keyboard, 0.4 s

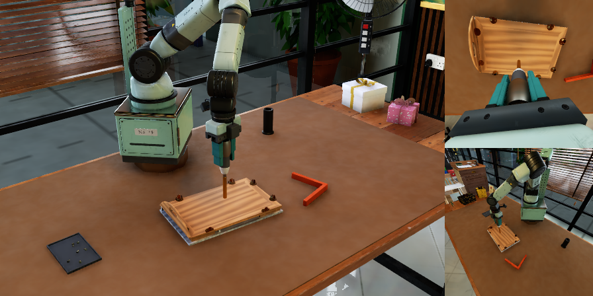R -10 680 1293, 0 100 1, 69 -1 72, 37. Camera 875, -1 45 89, 100 2 0

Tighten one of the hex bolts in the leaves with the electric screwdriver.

> a26 f10 s75 e5 x37
